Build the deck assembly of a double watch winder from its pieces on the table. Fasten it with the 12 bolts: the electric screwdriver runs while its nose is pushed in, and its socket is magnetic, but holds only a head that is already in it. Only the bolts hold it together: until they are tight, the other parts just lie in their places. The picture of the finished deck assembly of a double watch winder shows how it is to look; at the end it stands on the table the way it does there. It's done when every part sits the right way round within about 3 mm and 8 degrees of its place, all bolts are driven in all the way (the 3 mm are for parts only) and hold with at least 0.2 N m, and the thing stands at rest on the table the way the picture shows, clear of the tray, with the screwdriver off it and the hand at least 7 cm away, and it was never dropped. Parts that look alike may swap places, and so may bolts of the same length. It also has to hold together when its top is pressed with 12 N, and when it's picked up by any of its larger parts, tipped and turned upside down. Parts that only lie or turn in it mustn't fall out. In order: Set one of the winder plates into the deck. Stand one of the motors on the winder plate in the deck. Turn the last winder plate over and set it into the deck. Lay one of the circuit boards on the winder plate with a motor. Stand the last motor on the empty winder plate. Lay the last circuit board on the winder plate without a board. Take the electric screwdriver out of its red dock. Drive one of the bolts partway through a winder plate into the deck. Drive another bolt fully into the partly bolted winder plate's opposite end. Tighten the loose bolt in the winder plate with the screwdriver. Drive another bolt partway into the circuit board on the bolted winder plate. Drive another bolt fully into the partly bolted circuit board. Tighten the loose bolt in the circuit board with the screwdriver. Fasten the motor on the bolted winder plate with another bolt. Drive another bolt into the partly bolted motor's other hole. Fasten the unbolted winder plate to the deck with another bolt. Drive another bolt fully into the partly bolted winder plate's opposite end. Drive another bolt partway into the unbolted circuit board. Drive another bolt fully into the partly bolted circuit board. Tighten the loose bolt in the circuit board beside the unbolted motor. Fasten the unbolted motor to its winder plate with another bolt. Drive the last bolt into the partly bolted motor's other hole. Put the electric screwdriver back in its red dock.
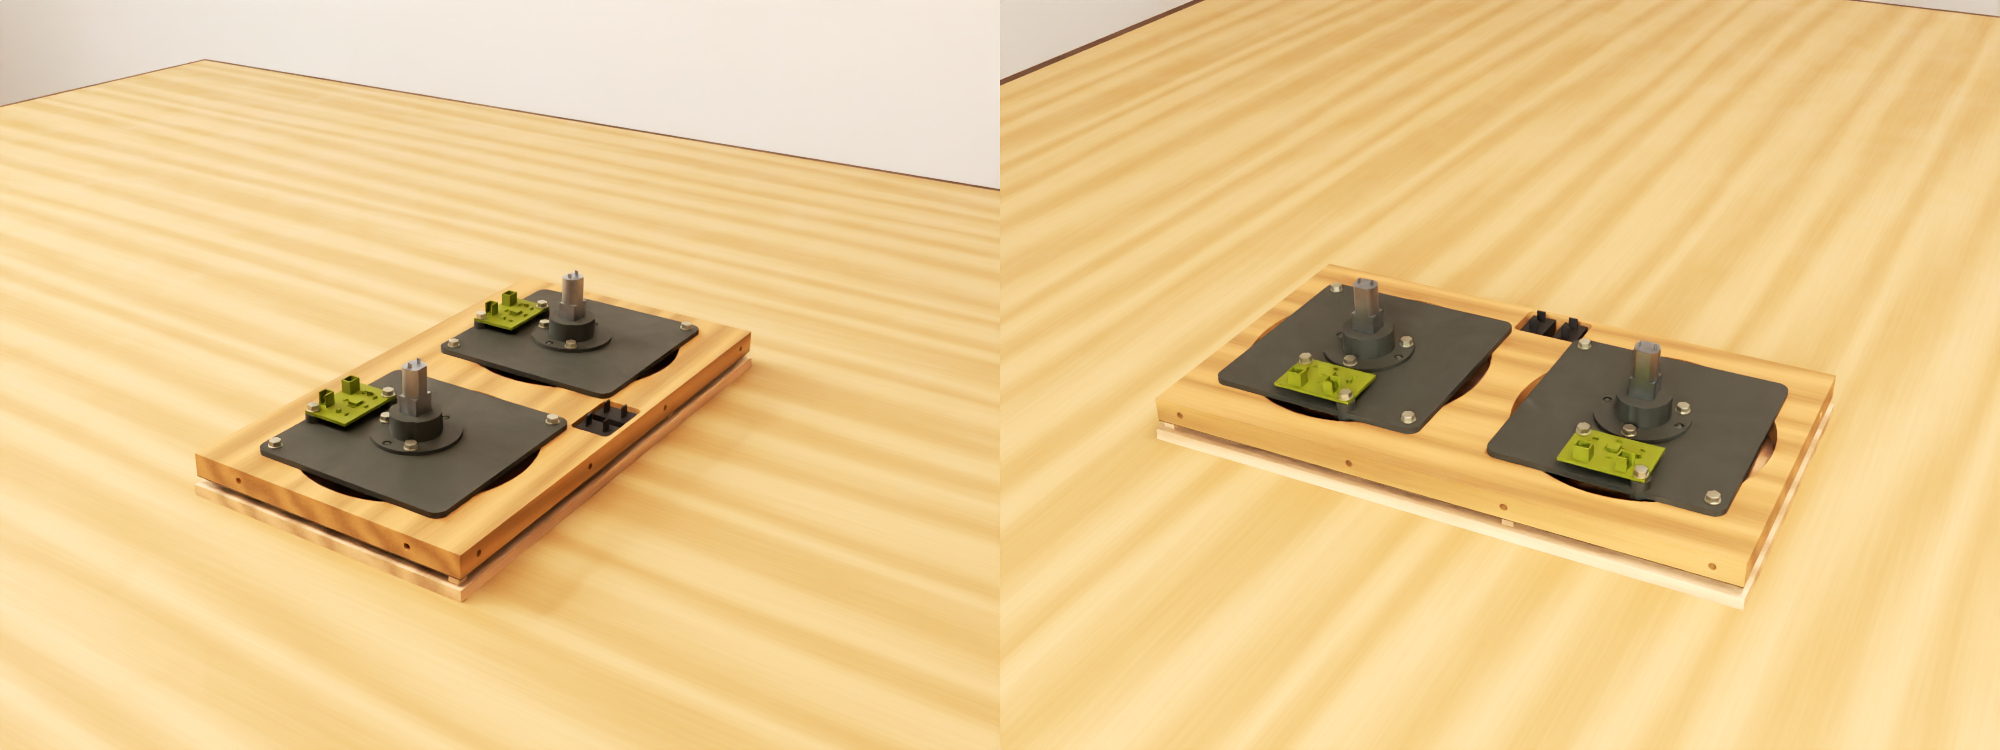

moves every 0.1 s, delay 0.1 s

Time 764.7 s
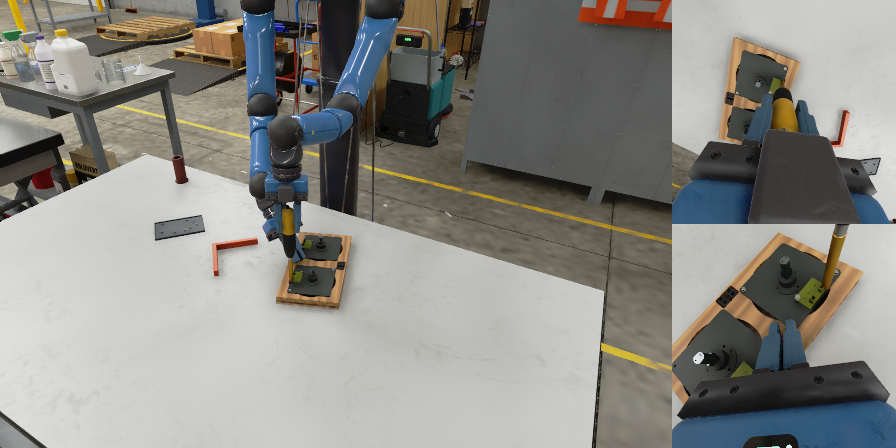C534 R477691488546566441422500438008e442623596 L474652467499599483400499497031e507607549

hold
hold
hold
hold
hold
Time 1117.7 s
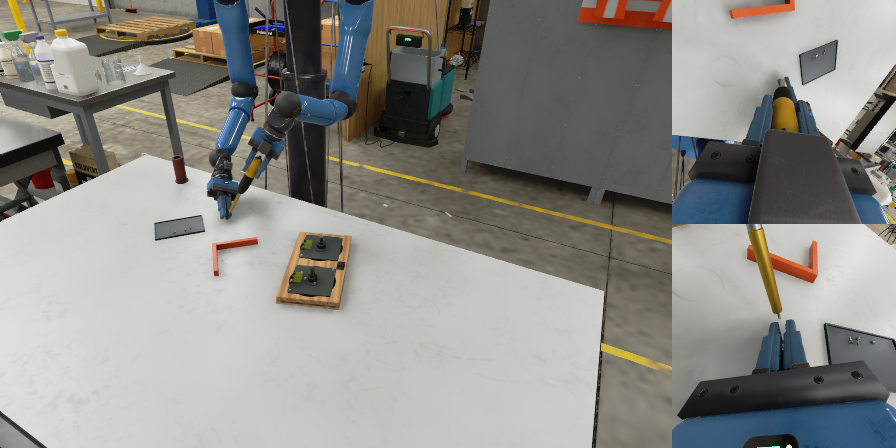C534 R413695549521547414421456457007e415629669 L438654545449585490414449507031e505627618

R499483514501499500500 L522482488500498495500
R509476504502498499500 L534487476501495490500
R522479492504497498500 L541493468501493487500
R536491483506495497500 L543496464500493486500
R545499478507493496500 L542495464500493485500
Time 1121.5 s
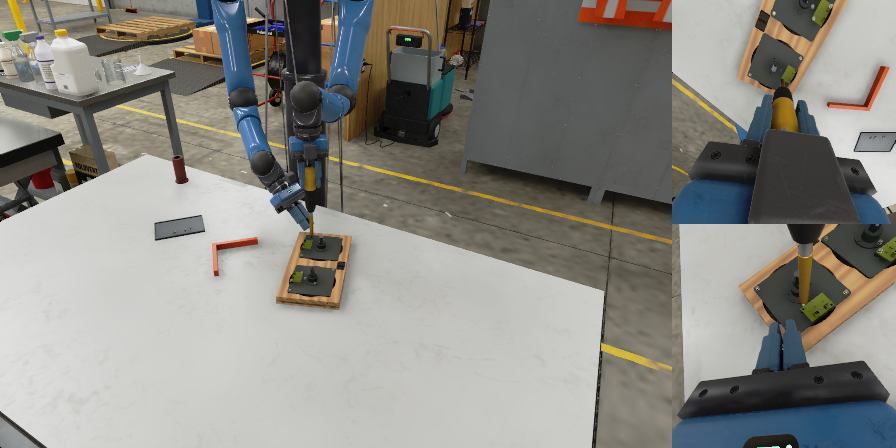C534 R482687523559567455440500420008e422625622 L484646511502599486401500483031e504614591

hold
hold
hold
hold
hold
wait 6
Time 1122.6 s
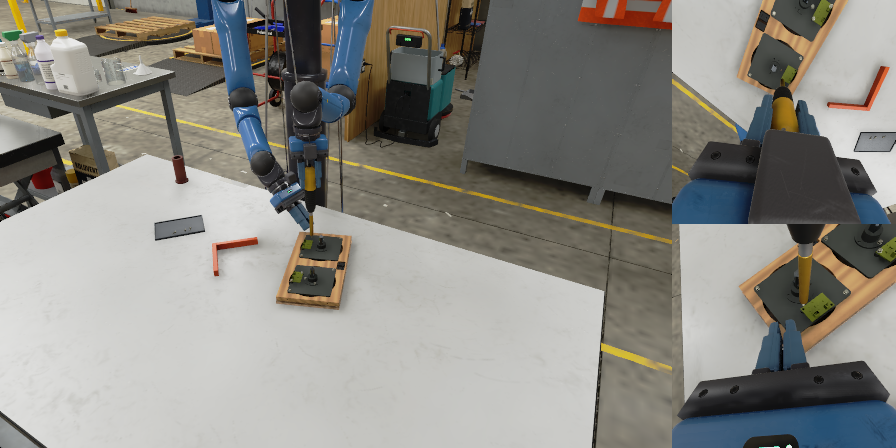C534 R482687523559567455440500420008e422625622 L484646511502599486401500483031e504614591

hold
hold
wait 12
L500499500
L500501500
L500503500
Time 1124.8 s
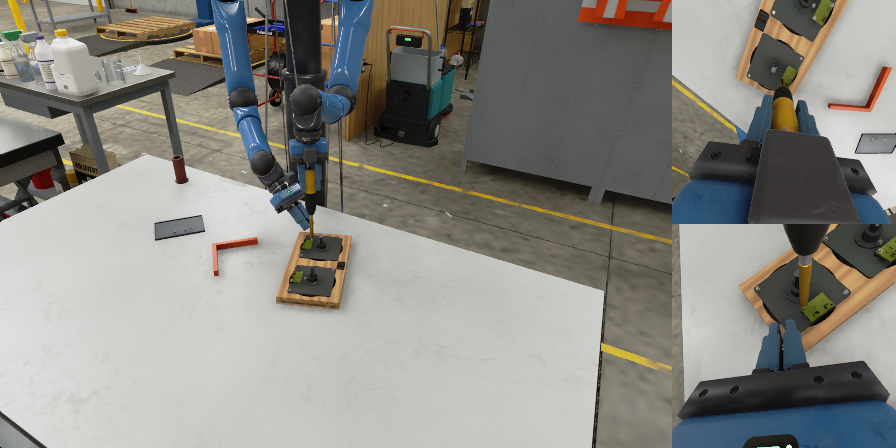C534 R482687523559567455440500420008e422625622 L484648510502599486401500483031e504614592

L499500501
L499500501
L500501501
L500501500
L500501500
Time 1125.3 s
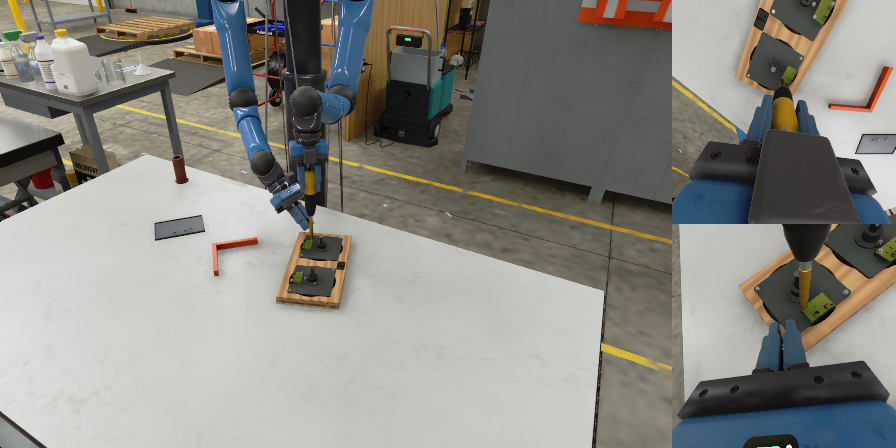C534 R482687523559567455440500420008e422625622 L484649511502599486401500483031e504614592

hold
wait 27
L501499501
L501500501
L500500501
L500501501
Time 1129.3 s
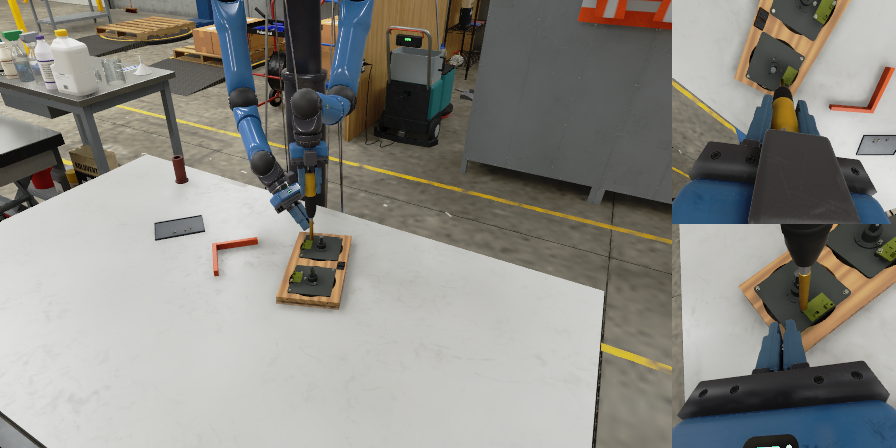C534 R482687523559567455440500420008e422625622 L484650511502599486401500483031e504615593

hold
hold
L500500500
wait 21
R500503500 L500501501
R500509499 L500502501
R500510499 L500504501
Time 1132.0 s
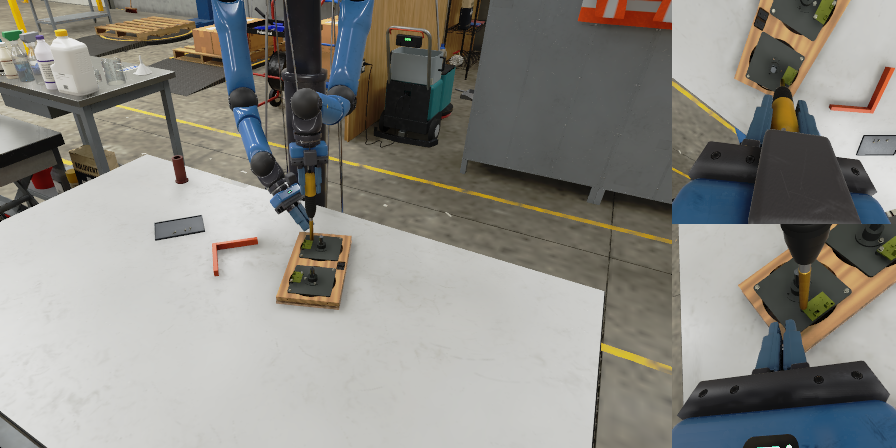C534 R482688523559567455440500420008e422625622 L484650511502599486401500483031e504615593

R500508500 L500505501
R500506500 L500505501
R501504499
R501505500
L500504500
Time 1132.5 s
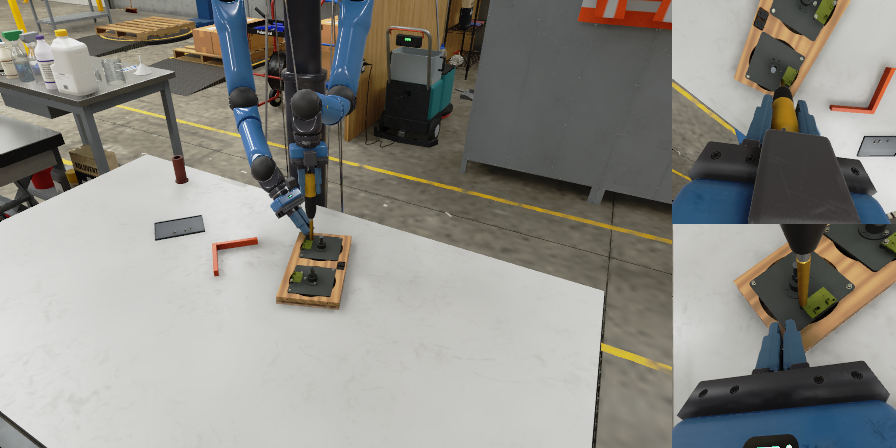C534 R482691522560566454440500420007e423624620 L484651511503599485401500483031e504615593

R500505501
hold
hold
L500504500
hold
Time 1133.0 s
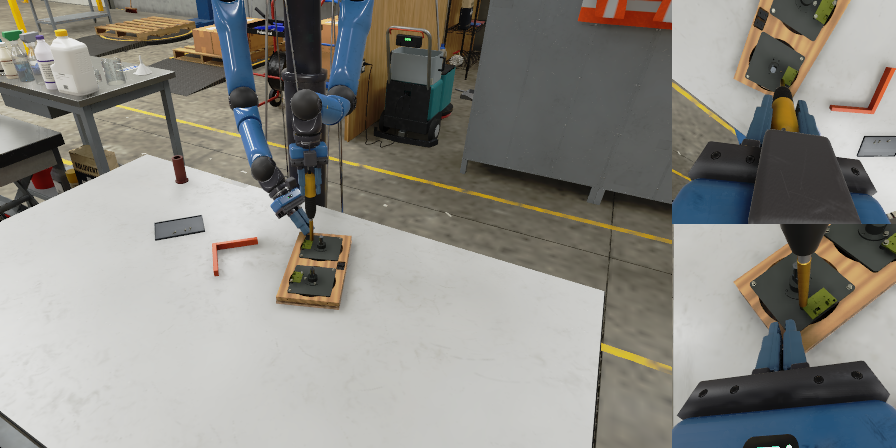C534 R482691522560566454440500420008e423624620 L484651511503599485401500483031e504615593

hold
hold
hold
L499504500
hold
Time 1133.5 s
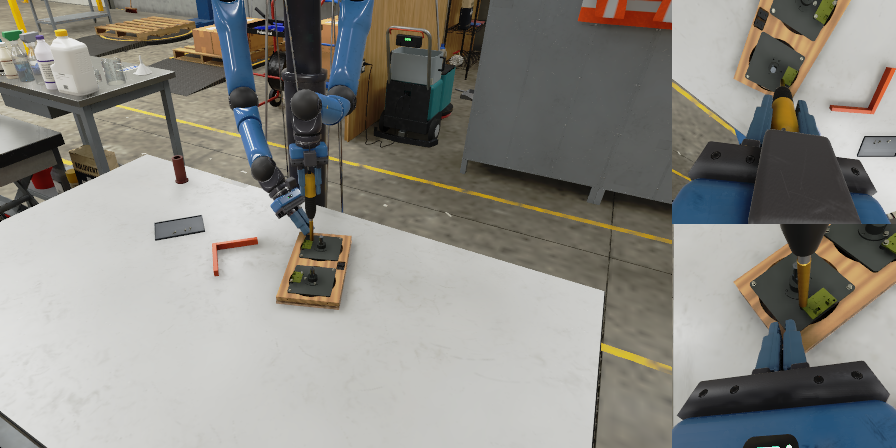C534 R482691522560566454440500420008e423624620 L484651511503599485401500483031e504615593

hold
L500504499
L500503499
L500501500
L500500500
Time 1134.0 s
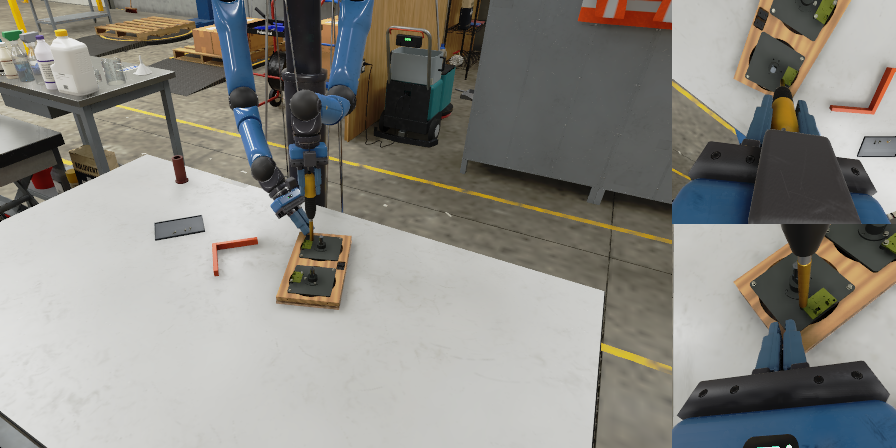C534 R482691522560566454440500420008e423624620 L484651511503599486401500483031e504615593

L500500499
L501500499
hold
L500500500
hold
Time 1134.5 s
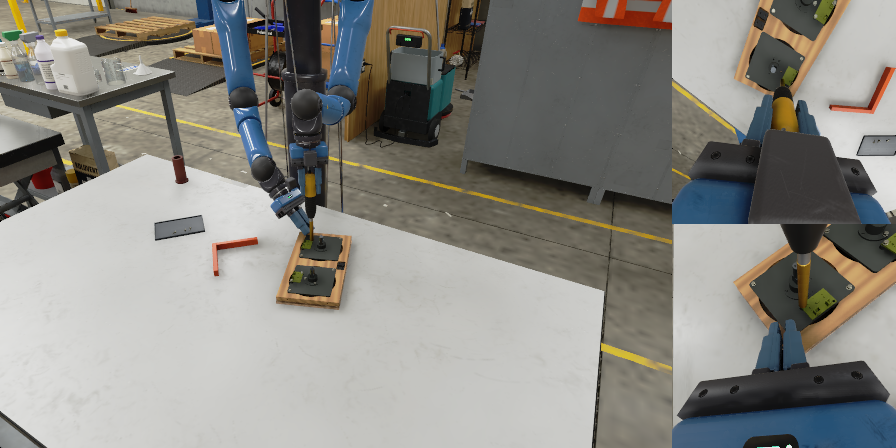C534 R482691522560566454440500420007e423624620 L484651511502599486401500483031e504615593

hold
hold
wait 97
L500496500
L500490500
L500479499
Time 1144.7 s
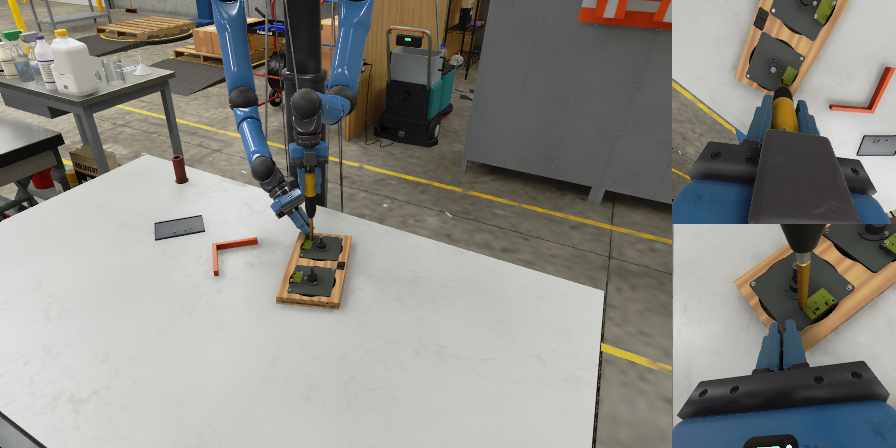C534 R482691522560566454440500420007e423624620 L484649511503599486401500483031e504615593

L501471499
L511473502497500501500
L523479506493500501500
R500496502 L526489508492500501500
R500484502501499502500 L521495506494500501500
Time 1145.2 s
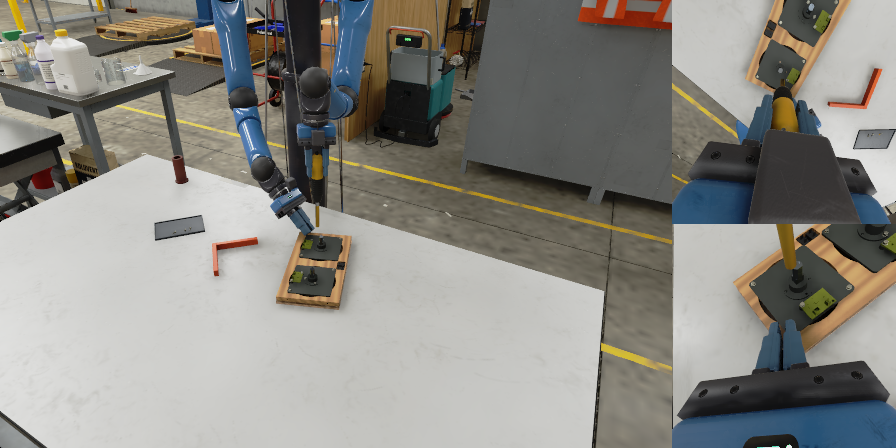C534 R482691522560566455440500420008e423624620 L491638513501598479401498483031e506615593

R496479501496493505500 L512498504497500501500
R487485502491485511500 L504499502
R479494504486477517500
R475500504483471521500
R473503504482468522500
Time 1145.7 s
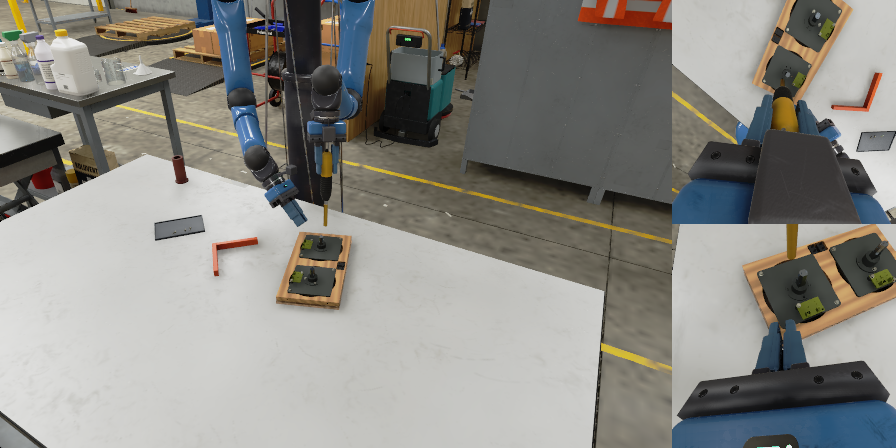C534 R474684524556572460472472408008e420625623 L495637514500597476402496483031e509618598

R473503504482467522500
R473503504482467521500
R473502504483466521504
R472502505484465520500
R472502505485464519500
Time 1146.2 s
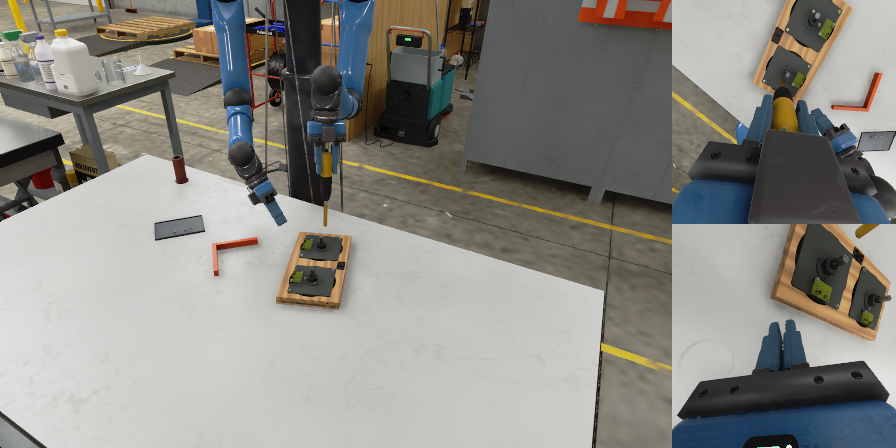C534 R459686526548582469546446429012e417626623 L495637514500597476402496483031e509618598

R472503505486463519500
R472502505486462518500
R472502504487462517500
R472503504489461516500
R472502505490460515500
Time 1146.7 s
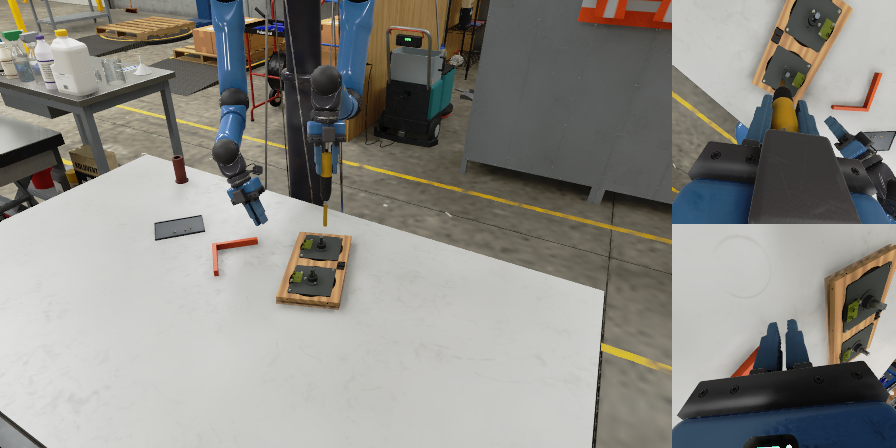C534 R443687529539590479591459495012e414625620 L495637514500597476402496483031e509618598

R472502506490460513500
R472501506491460512500
R471501506492459512500
R472501505493458510500
R471502505494458509500
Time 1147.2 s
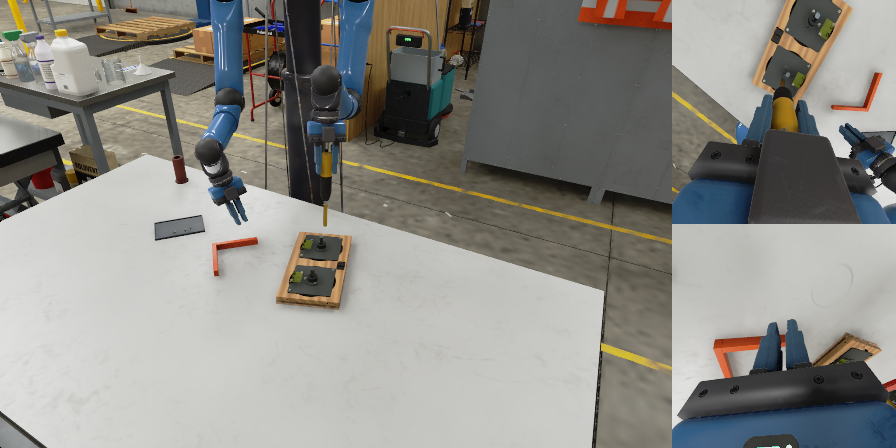C534 R429688531531595489576482562012e412624618 L495637514500597476402496483031e509618598

R471502505495458508500
R471502505496457506500
R471502506497457505500
R472501506497457504500
R472501506498457502500
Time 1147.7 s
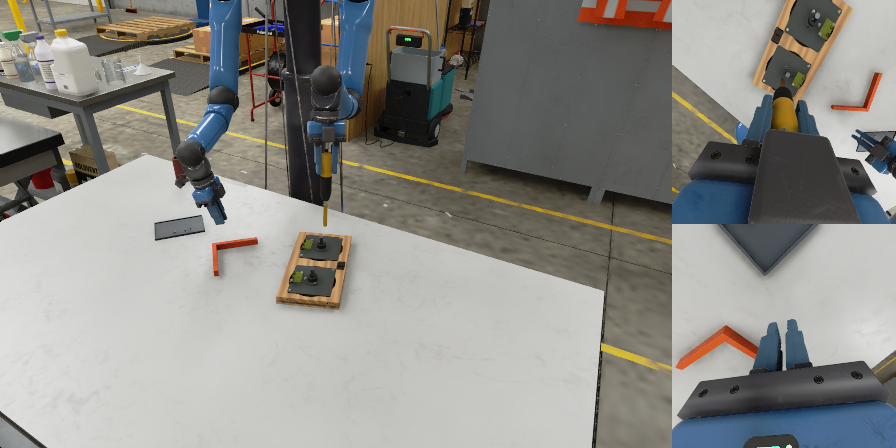C534 R413690534522597504508495600012e408621612 L495637514500597476402496483031e509618598

R471502506499457500500
R470501506499457498500
R470501506500457497500
R472501506501458497500
R473500504501461497500
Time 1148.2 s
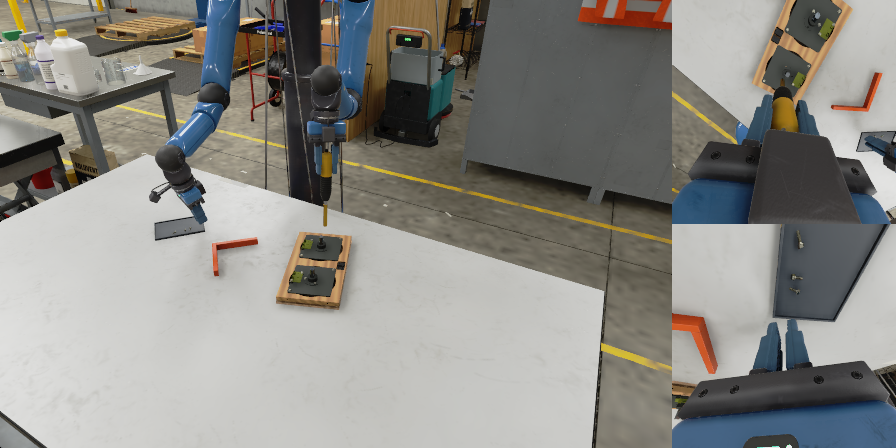C534 R395691537515597520426498568012e401615602 L495637514500597476402496483031e509618598

R479502503501470497500
R488506503501481498500
R494505502500491499500
R498501500499497500500
hold
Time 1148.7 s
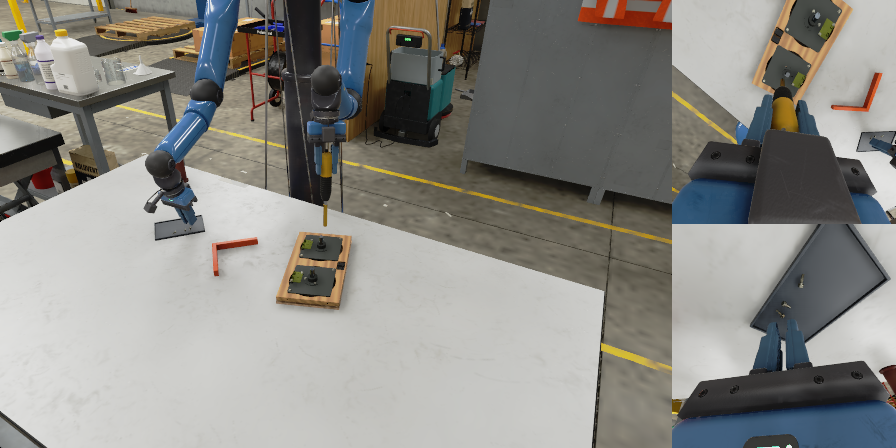C534 R388693538511596525409500541012e399612598 L495637514500597476402496483031e509618598

hold
hold
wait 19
R500500501
R500503502500498500500
R500506502500496500500
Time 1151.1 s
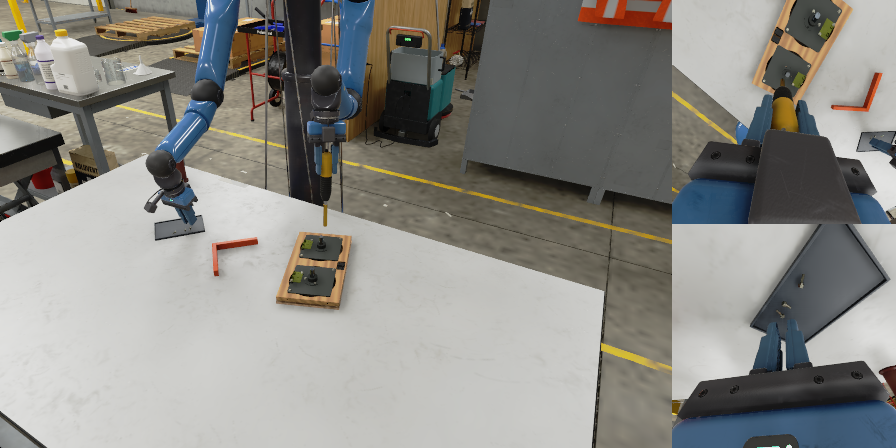C534 R388693539511596525408500540012e399612598 L495637514500597476402496483031e509618598

R501506502500496500500
R501505502500497500500
R501504502
R500503501500499500500
R500503501
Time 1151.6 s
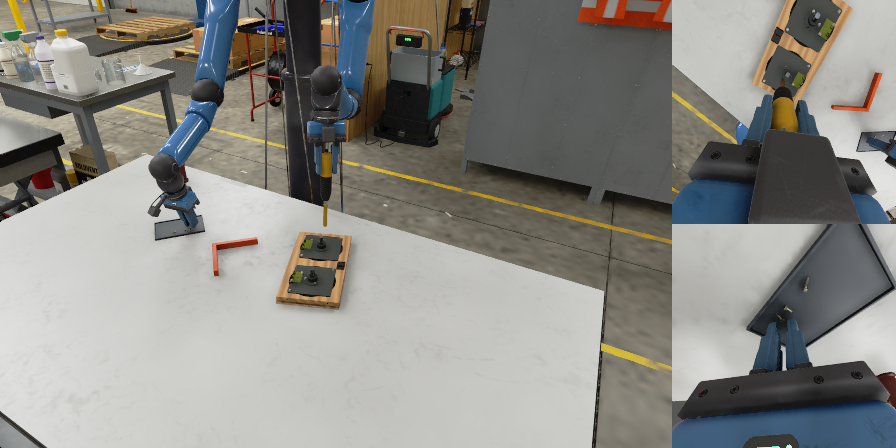C534 R389696539509596526406500535012e399612597 L495637514500597476402496483031e509618598

R500503501
R500502500
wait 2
R500500501500500500497
R500500501500500500497
R500500500500500500505
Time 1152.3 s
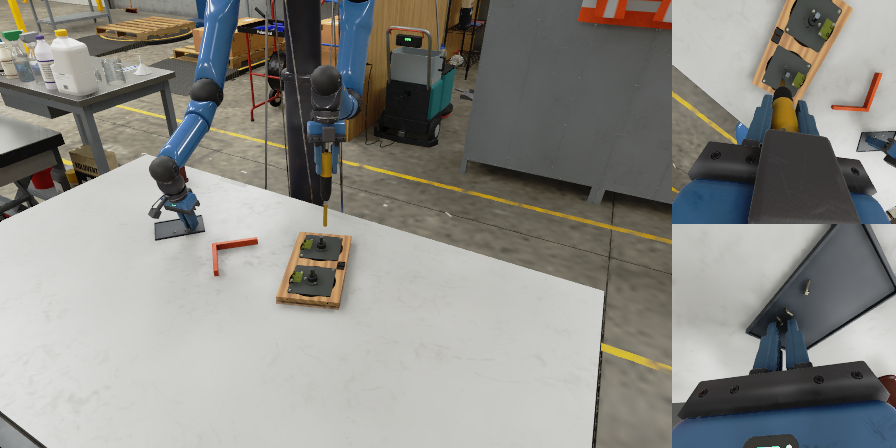C534 R389697539509596526406500535012e399611597 L495637514500597476402496483031e509618598

hold
R500499500500500500505
hold
R500499501500500500505
hold
hold
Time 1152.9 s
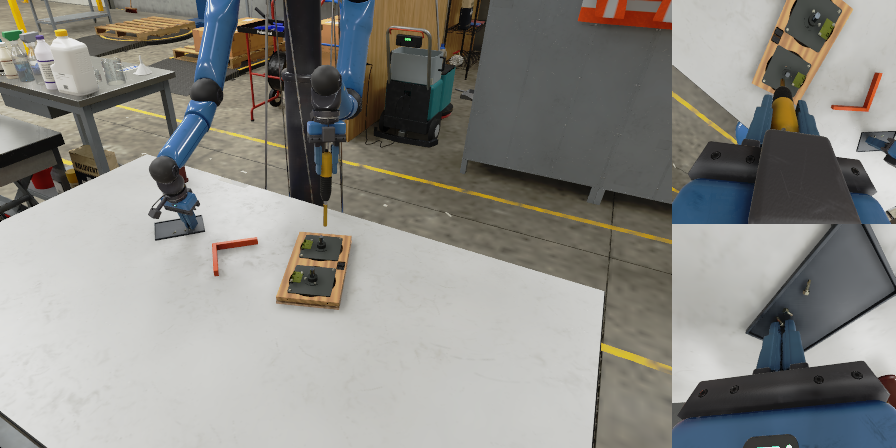C534 R389697539509596526406500535006e399611597 L495637514500597476402496483031e509618598

hold
R500500500
hold
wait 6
R500496500500501501500
R500487501500504501500
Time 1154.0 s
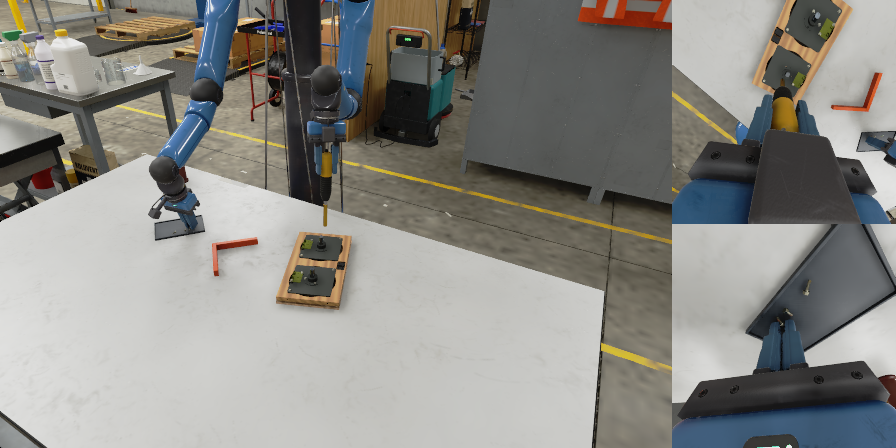C534 R389697539509596526406500535006e399611597 L495637514500597476402496483031e509618598

R500483502501512503500
R499490502502526508500
R499497502503538512500
R499500502503543514500
R499500502502544515500
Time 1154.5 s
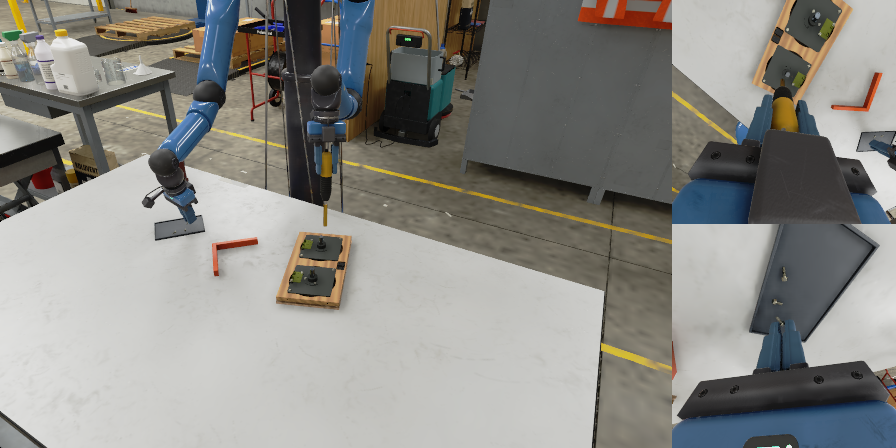C534 R388692540508596525426489566006e400614600 L495637514500597476402496483031e509618598

R499500502502544514500
R499500502502545513500
R499500502501545514500
R498500502501545514500
R498500502500545514500
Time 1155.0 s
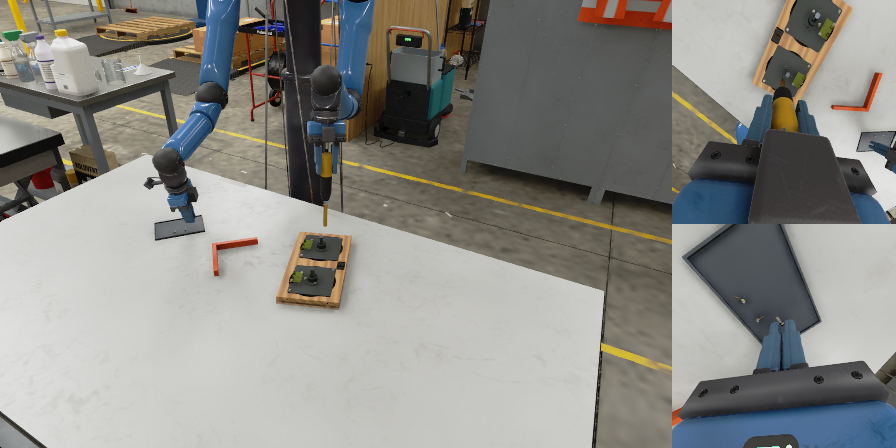C534 R388693541502597524506476597006e402616603 L495637514500597476402496483031e509618598

R499501502500545514500
R500501502500545513500
R499500501499545513500
R499500502498545513500
R499500502497545513500
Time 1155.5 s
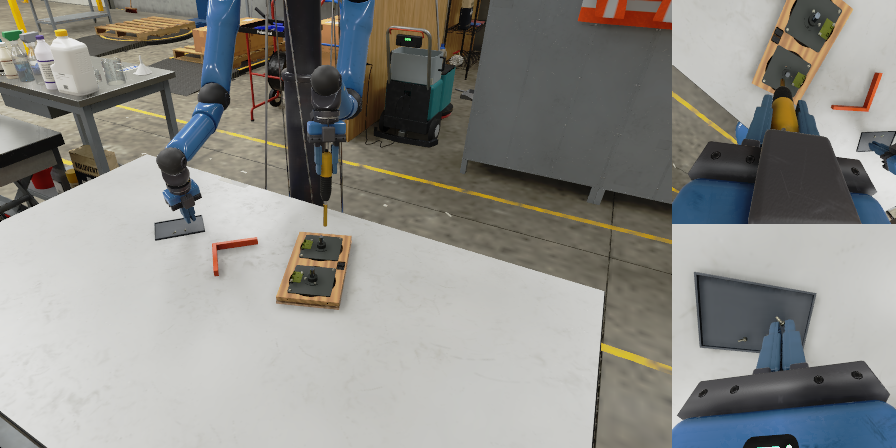C534 R387693541498597524582488556006e403617604 L495637514500597476402496483031e509618598

R498499502497545513500
R498499502497545513500
R499500502497545513500
R499501502496545513500
R499500502496545513500
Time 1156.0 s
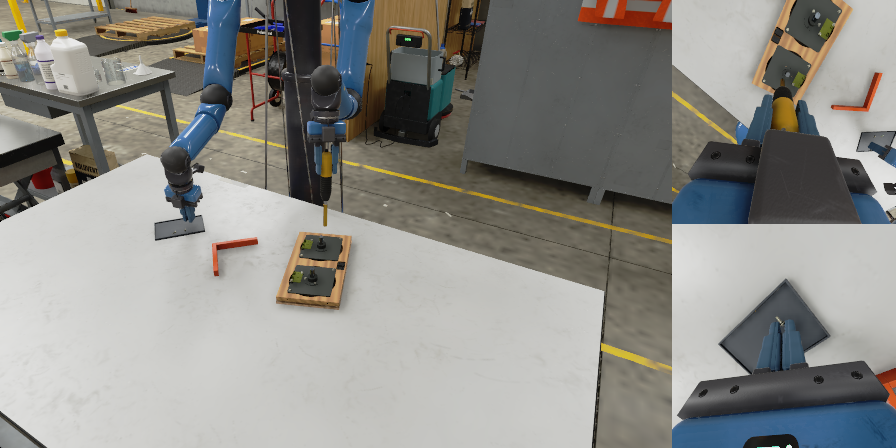C534 R386693542493597522596513473006e404618606 L495637514500597476402496483031e509618598

R499500502495544512500
R499499501494544512500
R499499502494545513500
R499500502494545513500
R498500502493545512500
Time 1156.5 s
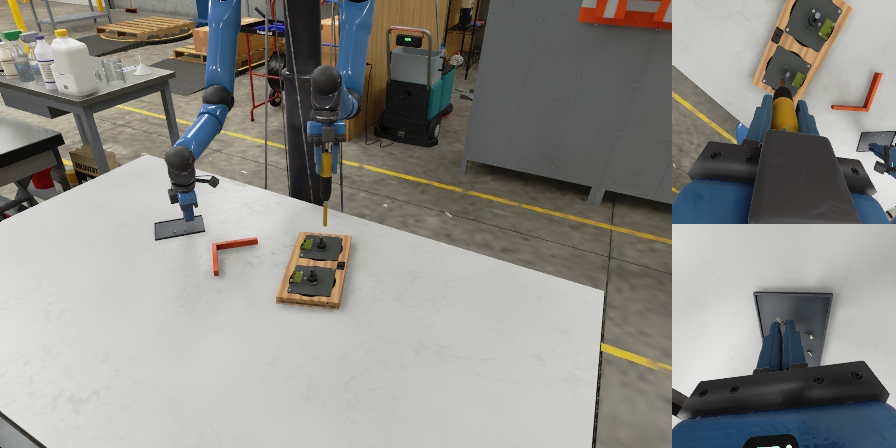C534 R386693543487597521537524410006e405619608 L495637514500597476402496483031e509618598

R498500502492545512500
R498500502492544512500
R499500502492543511500
R499500502493538510500
R499502502495528508500
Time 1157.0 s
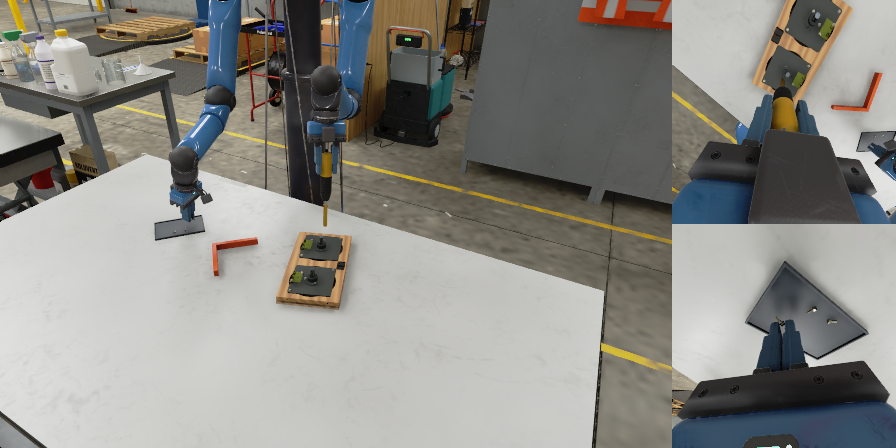C534 R385693544482596519446507416006e406620610 L495637514500597476402496483031e509618598

R499505501497517505500
R500508501498508502500
R500509501
hold
R500500500500500500500
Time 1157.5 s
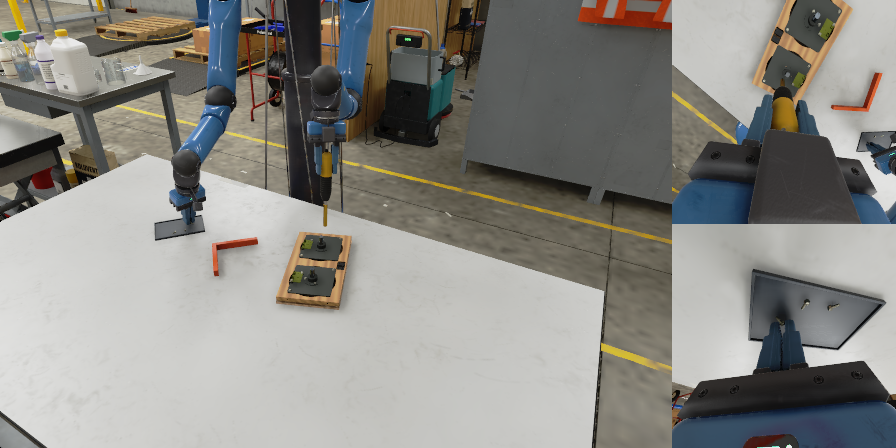C534 R385697544481596520428500430006e406620610 L495637514500597476402496483031e509618598

R500499500
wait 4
R500500501500500500514
R500500501500500500505
hold
R500499500
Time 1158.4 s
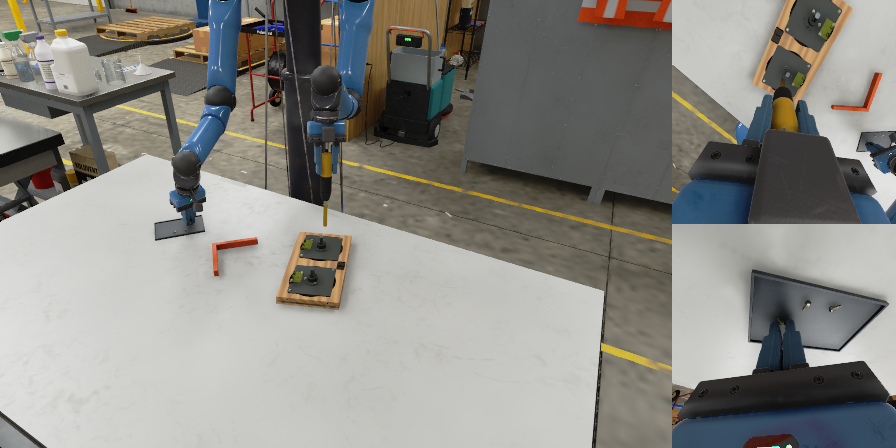C534 R385697545481596520428500430020e406620610 L495637514500597476402496483031e509618598

R500499500500500500495
hold
hold
R500499500500500500496
hold
hold
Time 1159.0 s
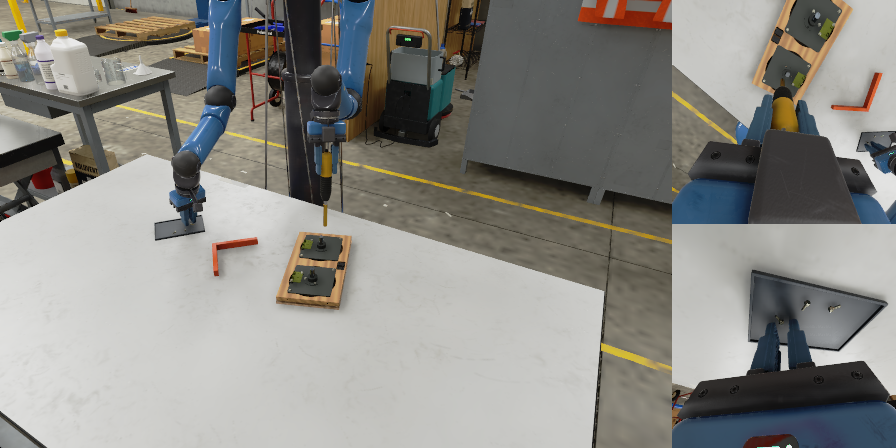C534 R385697544481596520428500430015e406620609 L495637514500597476402496483031e509618598

R500500501500500500506
hold
hold
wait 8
R500496499499502500500
R500487496498506499500
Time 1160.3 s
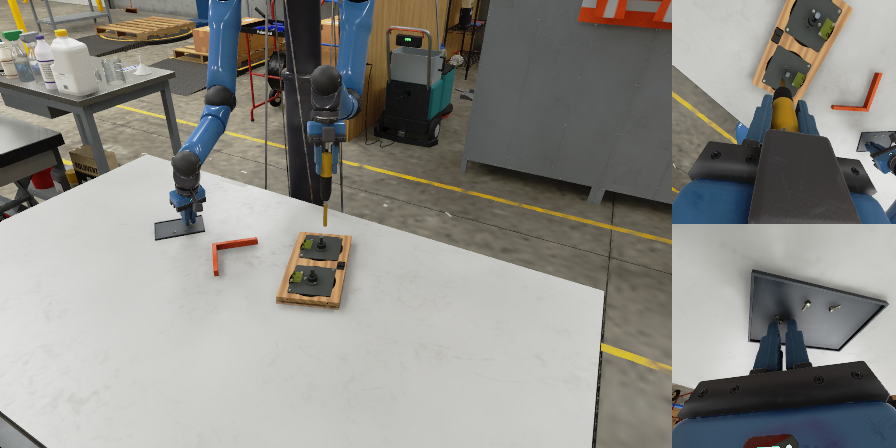C534 R385697545481596520428500431011e406620610 L495637514500597476402496483031e509618598

R498482493495512497503
R496487487492521495500
R495497485491525493500
R496504487493519495500
R497506493496511497503
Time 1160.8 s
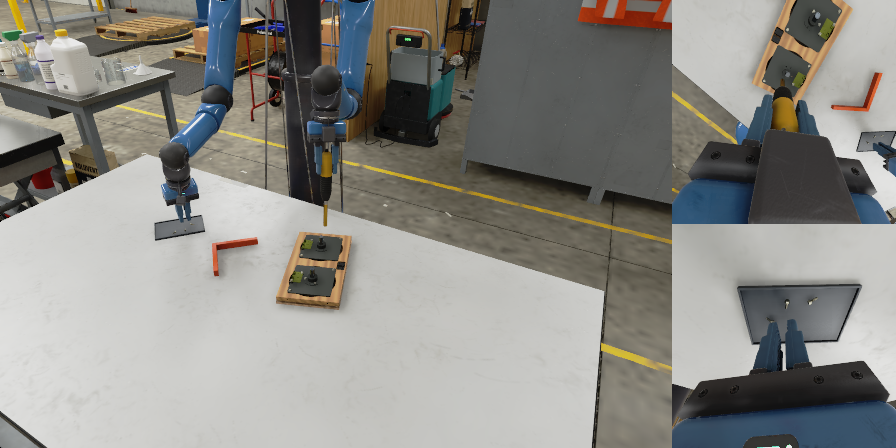C534 R383692538494599512410499457014e402619608 L495637514500597476402496483031e509618598

R499503497498505499495
hold
hold
R500500501
hold
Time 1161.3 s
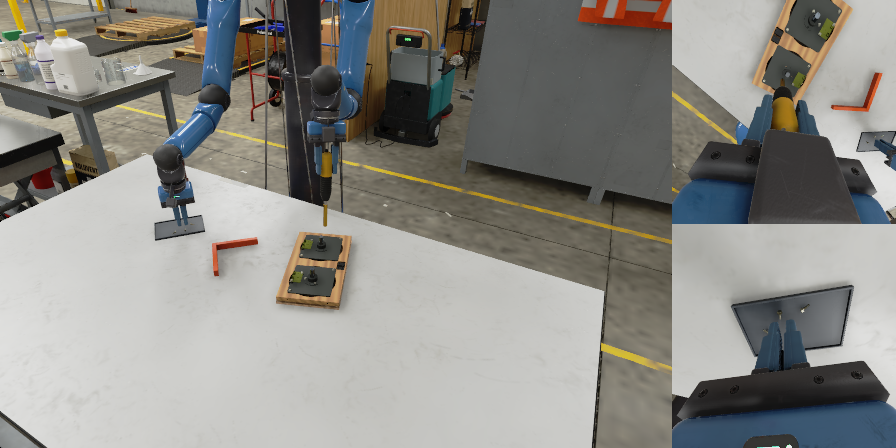C534 R383693537496599510407500464008e402619608 L495637514500597476402496483031e509618598

hold
hold
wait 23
R500502501
R501505503
R501506503
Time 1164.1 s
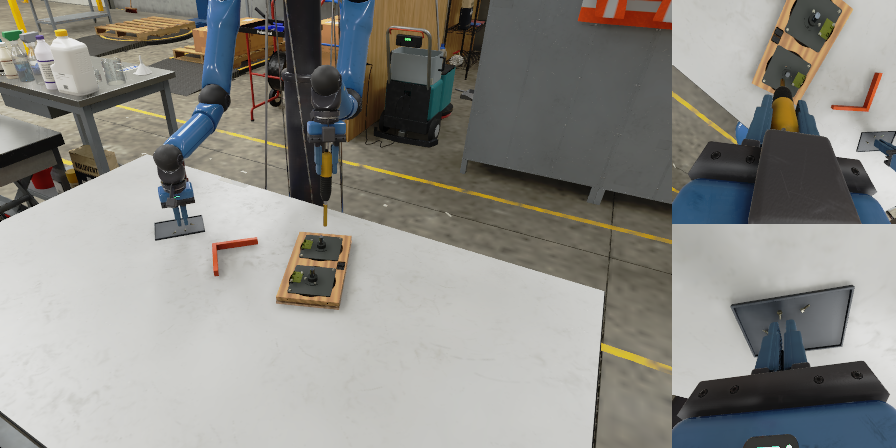C534 R383694537496599510407500463008e402619608 L495637514500597476402496483031e509618598

R501506503
R500505502
R500505501499499500500
R500504500
R500503501500500500500
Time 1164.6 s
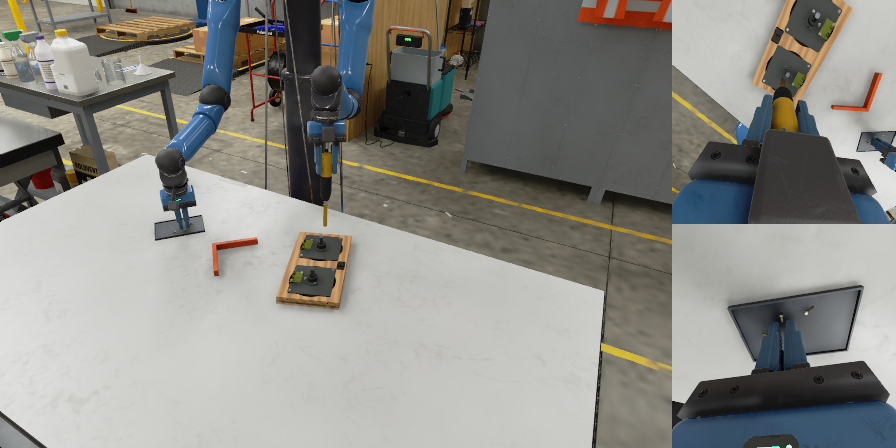C534 R383697538496599509407500463008e402619608 L495637514500597476402496483031e509618598

R500502500
R500501500
hold
R500501500500500500492
hold
hold
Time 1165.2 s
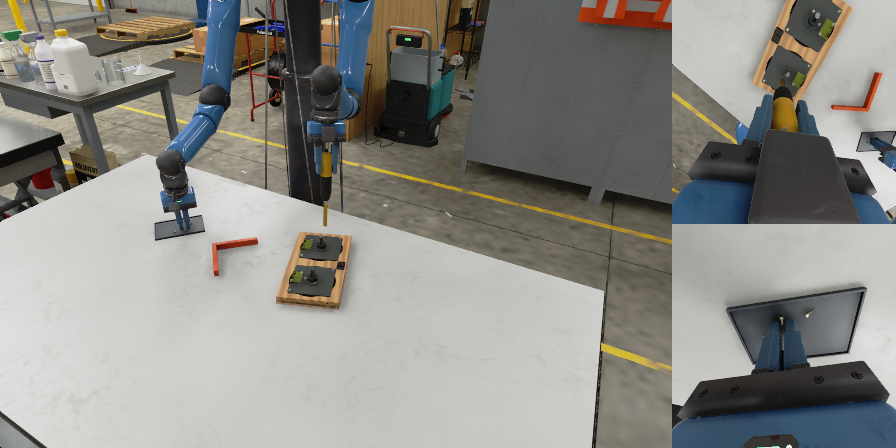C534 R383698538496599509407500463008e402619608 L495637514500597476402496483031e509618598

hold
hold
hold
hold
hold
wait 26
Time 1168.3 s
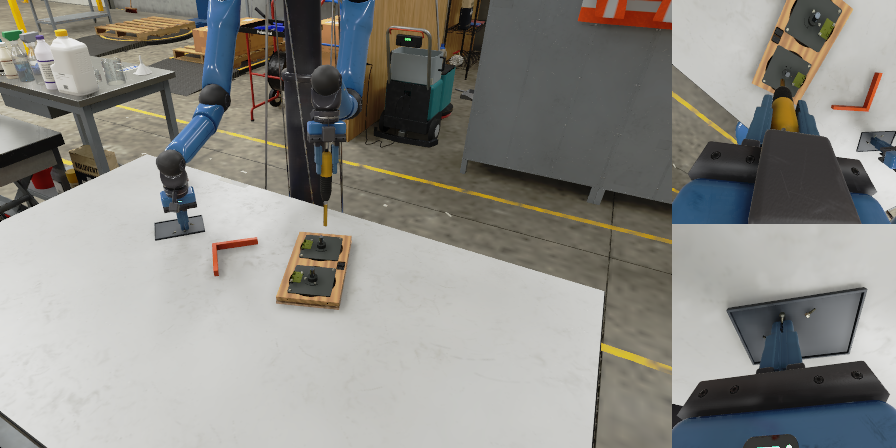C534 R383698538496599509407500463002e402619608 L495637514500597476402496483031e509618598

hold
R500499501 L499499501
R501491501500499499500 L488500507500502503500
R504481502500497498500 L475502515501504507500
R511484505499490492500 L464504521501506510500
R518493507498483485500 L457504524502507512500
R522498508496479481500 L454503525502507513500
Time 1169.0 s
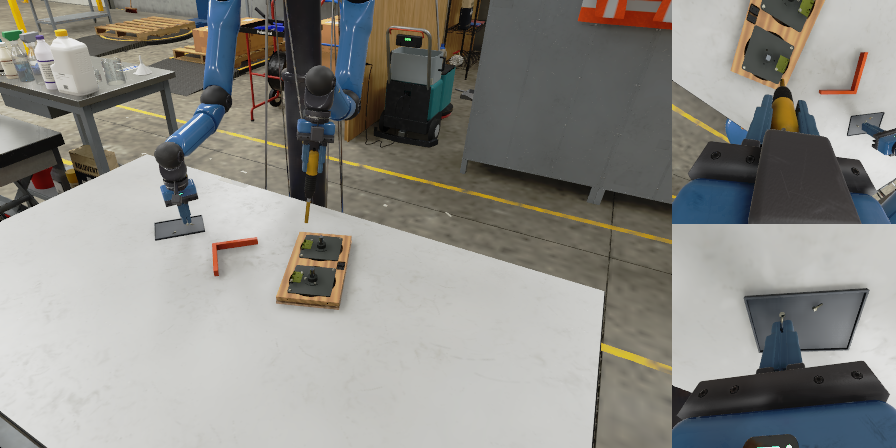C534 R388692540507599508414510449002e402621612 L480639522484596478402482491031e508621603

R524499508495478481500 L454503525502507513500
R524499507493478481500 L454503524502507513500
R524499507491478481500 L455503524502507513500
R523499507489479481500 L455503525502508513500
R523498507487480482500 L457504525502507513500
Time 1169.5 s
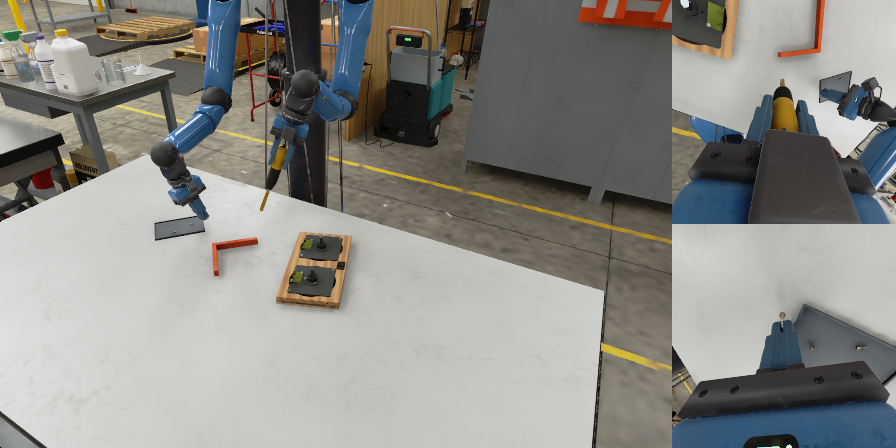C534 R400692543536593504446524419002e401623616 L457641534462591485408461502031e506624609

R523497508485481483500 L464508520502505510500
R523497508483481483500 L471512513501504506500
R522497507482483484500 L480513507500502504500
R519497506484486486500 L489512503
R514501504488491491500 L494509501
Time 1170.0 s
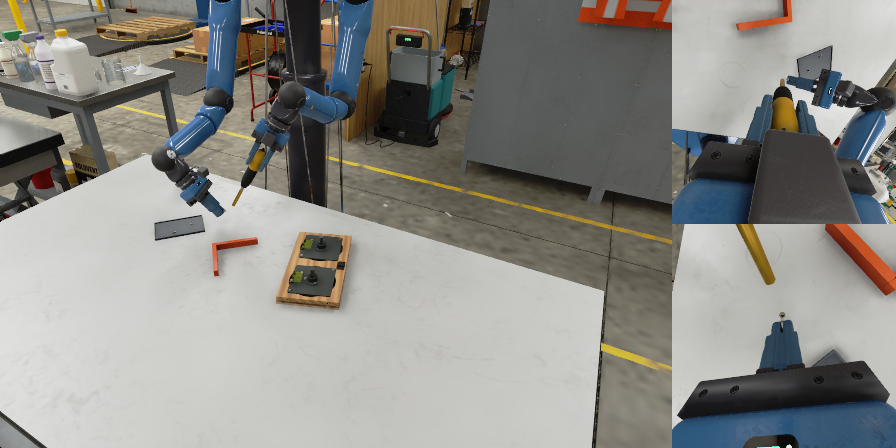C534 R412691547564577495484507402002e401625622 L441647542449585490414449507031e505625615

R508506503494495495500 L496506500
R503505502498498498500 L497505501
R500502500 L498505501
L498503500
L498502501
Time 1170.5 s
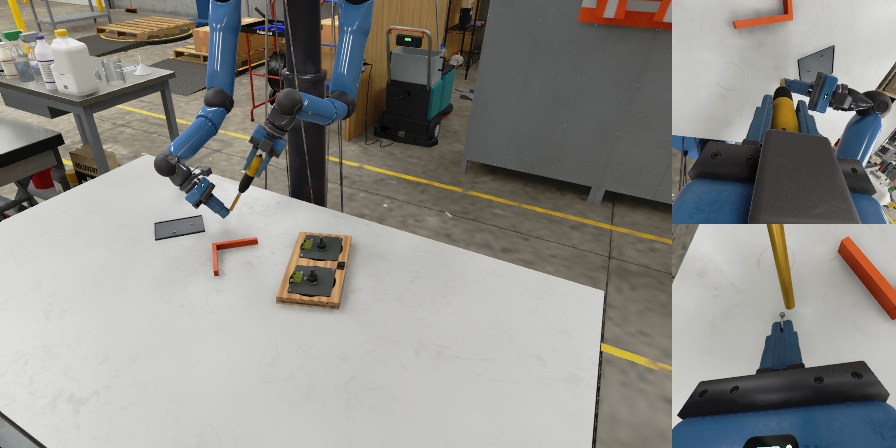C534 R415693548569572494491500400002e401625623 L439652542449585490414449507031e505626616

L498501501
L499501501
hold
L500499500
hold
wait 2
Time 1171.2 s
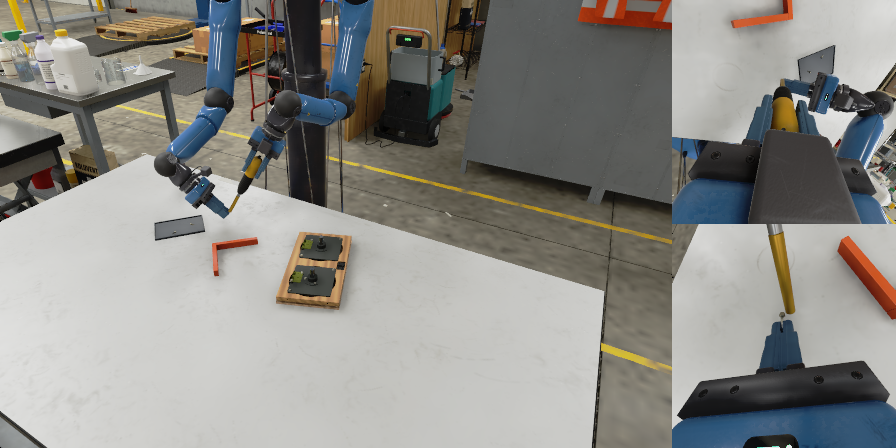C534 R415693548569572494491500400002e401625623 L438652542449585490414449507031e504626616

hold
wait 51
L501498503
L503498507
L503498509
L501500506
